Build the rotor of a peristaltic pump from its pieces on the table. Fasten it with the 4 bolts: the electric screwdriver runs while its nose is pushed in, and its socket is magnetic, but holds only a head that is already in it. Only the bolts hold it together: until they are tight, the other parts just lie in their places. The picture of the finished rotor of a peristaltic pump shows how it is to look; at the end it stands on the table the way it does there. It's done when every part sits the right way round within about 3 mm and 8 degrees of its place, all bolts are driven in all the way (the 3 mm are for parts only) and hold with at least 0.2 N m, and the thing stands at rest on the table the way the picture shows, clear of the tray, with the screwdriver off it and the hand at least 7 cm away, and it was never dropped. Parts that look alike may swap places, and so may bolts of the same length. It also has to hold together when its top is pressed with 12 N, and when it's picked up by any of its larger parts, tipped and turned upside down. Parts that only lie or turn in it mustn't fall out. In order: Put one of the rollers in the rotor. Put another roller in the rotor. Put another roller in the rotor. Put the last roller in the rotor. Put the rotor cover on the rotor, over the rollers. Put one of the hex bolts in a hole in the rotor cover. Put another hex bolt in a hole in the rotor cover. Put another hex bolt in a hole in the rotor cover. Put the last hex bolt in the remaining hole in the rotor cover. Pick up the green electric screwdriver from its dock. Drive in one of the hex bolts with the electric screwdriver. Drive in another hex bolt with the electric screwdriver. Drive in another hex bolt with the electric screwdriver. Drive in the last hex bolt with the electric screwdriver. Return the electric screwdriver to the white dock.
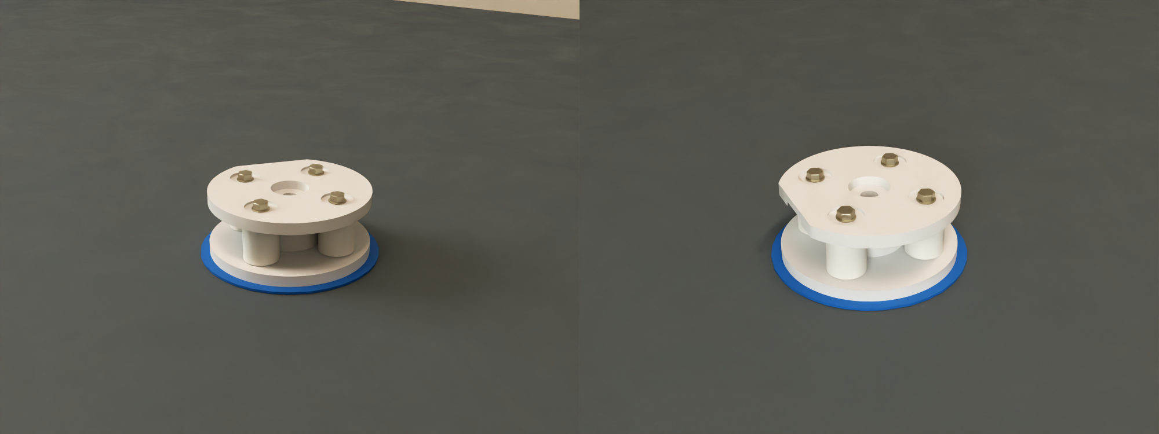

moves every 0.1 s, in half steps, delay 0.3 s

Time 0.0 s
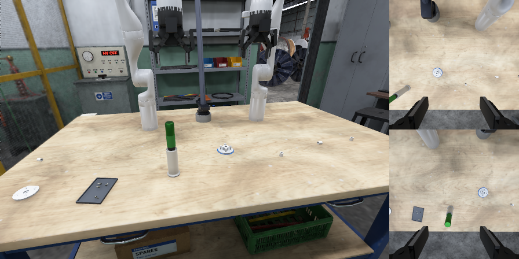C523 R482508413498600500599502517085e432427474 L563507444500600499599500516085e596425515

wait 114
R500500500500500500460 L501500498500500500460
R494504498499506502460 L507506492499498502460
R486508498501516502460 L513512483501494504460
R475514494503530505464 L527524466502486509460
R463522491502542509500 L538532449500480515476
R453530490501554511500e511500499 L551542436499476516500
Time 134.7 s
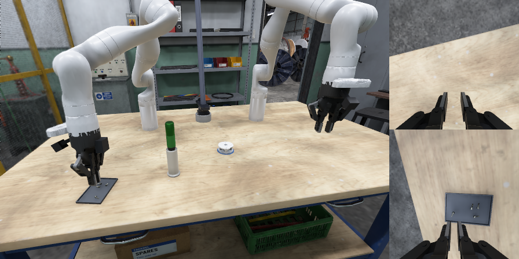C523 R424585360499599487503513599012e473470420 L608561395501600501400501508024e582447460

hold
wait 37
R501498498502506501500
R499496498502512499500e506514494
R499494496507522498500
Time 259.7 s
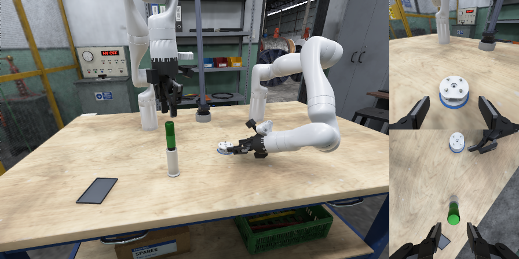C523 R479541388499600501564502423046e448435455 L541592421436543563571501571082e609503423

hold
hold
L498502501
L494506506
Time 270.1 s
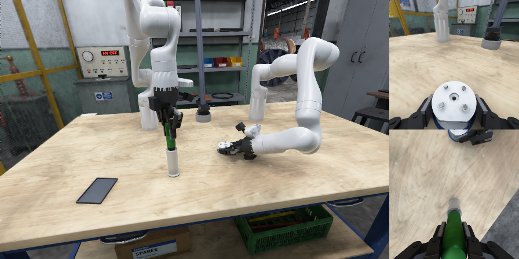C523 R478560388499600502564502423030e451439448 L534598428436543564571500571066e606504422

R501432498
R501420498
R502416501e497486530
R504418501
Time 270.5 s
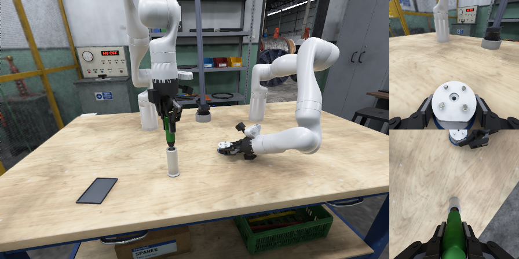C523 R478553388499600502564502423030e450437450 L534598428436543564571500571066e606504422

R511432512500494500500
R520450523500484500500
R537472543500474500500
R550492557499464502500
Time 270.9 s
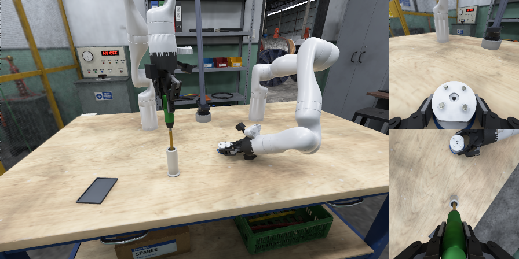C523 R479536388499600501564502423030e448434456 L534598428436543564571500571066e606504422

R559510568499458502500
R562516573500454500500
R561518575500452500500
R560516577502454501500
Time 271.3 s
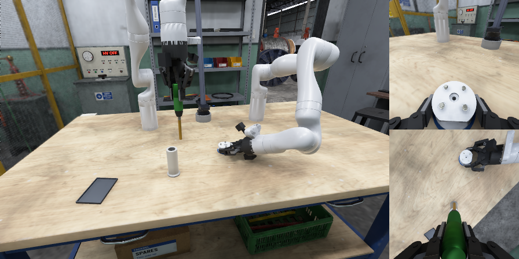C523 R488531398498600501580502440030e448432462 L534598428436543564571500571066e606504422

R562518577502454501500
R561518575501452498500
R562518573501454498500
R560516570500456500500
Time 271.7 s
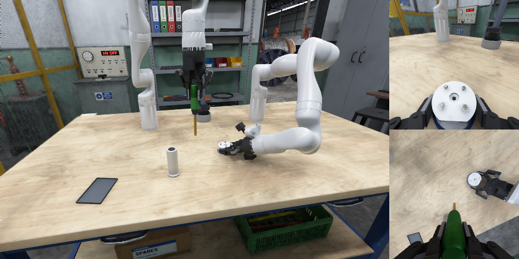C523 R501535414497600501596503471030e449431467 L534598428436543564571500571066e606504422

R556520557500462500500
R551524538501472498500
R542526515502482499500
R537528495502490501500
